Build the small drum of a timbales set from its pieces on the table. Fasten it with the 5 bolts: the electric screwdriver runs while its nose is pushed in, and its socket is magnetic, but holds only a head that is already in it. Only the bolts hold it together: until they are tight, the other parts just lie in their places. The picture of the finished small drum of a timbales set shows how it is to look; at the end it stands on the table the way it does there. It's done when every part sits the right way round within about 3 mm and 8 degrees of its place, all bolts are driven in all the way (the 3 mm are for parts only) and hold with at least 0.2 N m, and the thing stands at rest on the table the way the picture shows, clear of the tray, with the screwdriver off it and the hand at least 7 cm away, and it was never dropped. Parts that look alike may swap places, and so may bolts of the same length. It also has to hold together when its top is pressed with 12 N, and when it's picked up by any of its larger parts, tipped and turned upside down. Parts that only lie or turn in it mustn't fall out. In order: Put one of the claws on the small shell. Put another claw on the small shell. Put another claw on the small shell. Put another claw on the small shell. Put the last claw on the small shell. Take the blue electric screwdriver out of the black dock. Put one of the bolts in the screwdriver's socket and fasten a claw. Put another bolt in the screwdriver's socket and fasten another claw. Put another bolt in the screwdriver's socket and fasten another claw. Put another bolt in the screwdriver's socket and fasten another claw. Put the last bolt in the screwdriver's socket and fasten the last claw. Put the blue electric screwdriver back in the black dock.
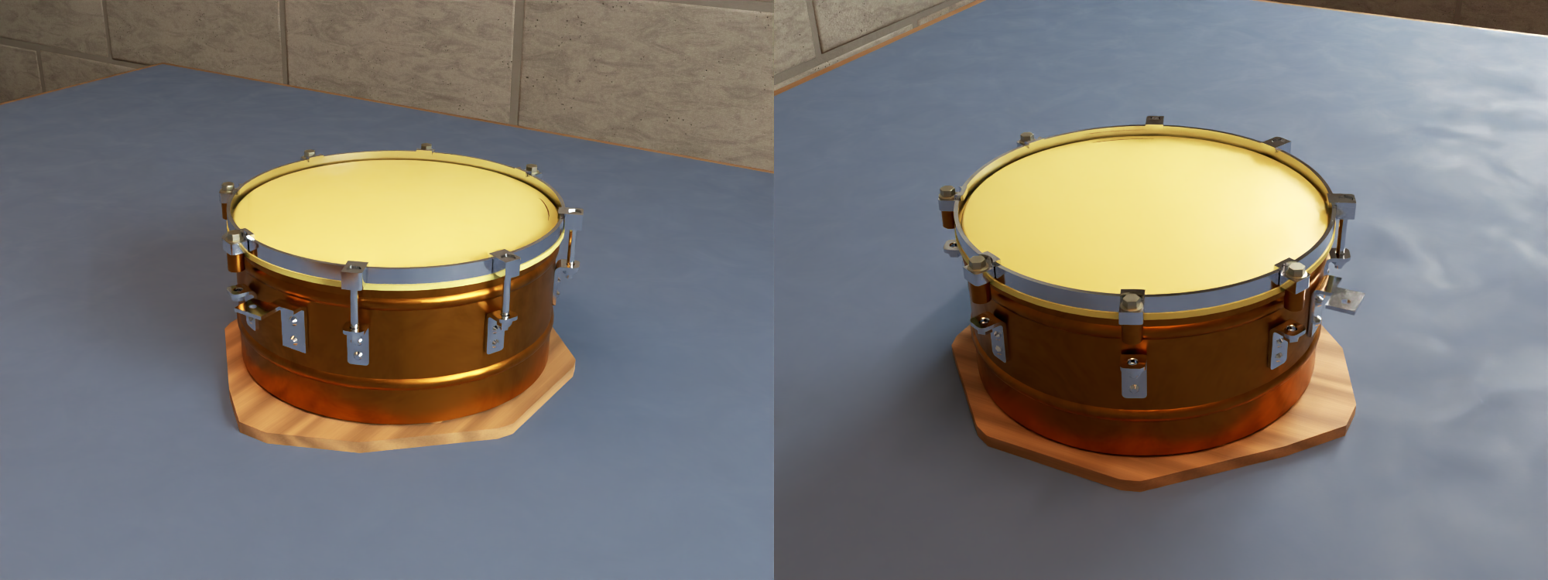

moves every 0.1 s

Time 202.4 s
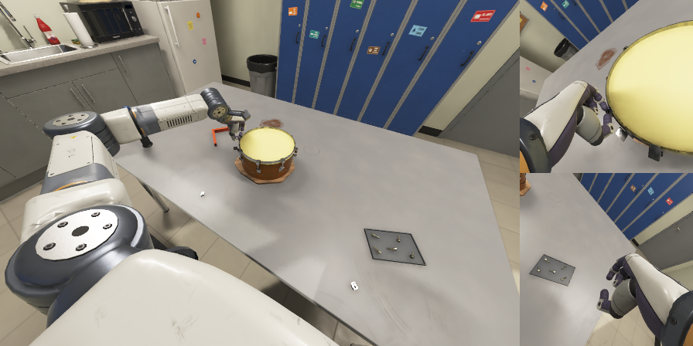C548 R628575279502600500530499595011t517529607i517566608m507543574r490540566l479539560e629551177 L477613409500600500462500408002t517467606i519444608m506456568r490459561l479460555e402560336 E532548

Lt500505500i499495500
Lt500506500i499491500m500500502r500500502l500500501
Lt500502500i499493500m500501503r500501503l500501502
Li500497500m500500505r500501503l500501503
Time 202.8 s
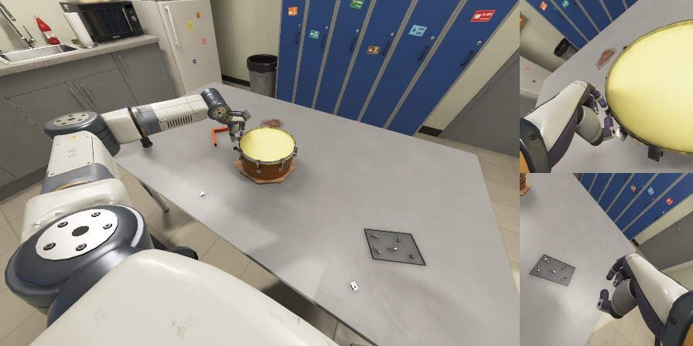C548 R628575279502600500530499595011t517529607i517566608m507543574r490540566l479539560e629551177 L477613408500600499462499408011t517472607i517435608m506457570r490460563l478460557e402560336 E532548

Lm500500504r500500502
L500498500r500500502
L500496500t500502500i500498500l501500501
L499492499500501500500m500500501
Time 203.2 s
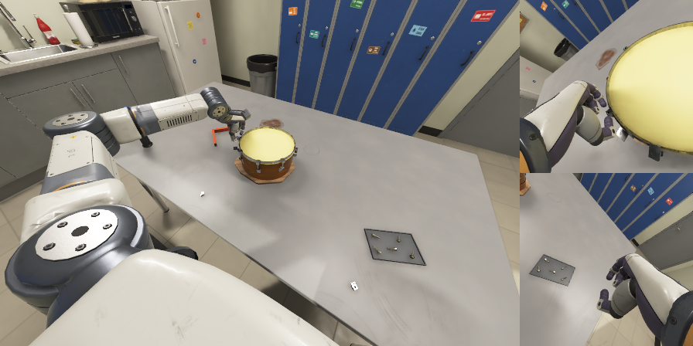C548 R628575279502600500530499595011t517529607i517566608m507543574r490540566l479539560e629551177 L477612408500600500462499408012t518472606i518434608m506456573r490460566l479461559e402560336 E532548

L498488498
L493486488500507500500
L486488475500516500500
L479492465500522500500
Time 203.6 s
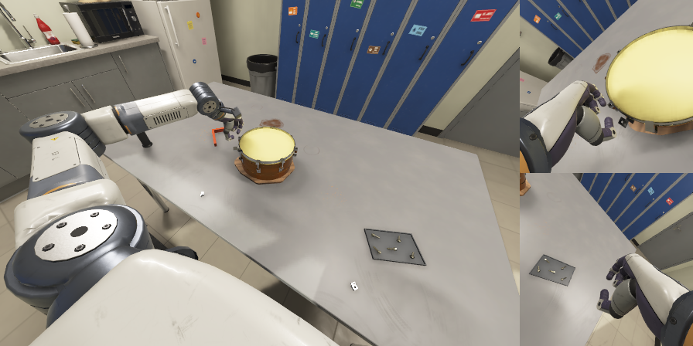C548 R627575279501600500530499595011t517529607i517566608m507543574r490540566l479539560e628551177 L473607401499600500448499415013t518473607i518433608m506456574r490460566l479461559e396558331 E532548

L475497459500525500500
L474501457499525500500
L474503456499524499500e472492462
L473504455499524499500
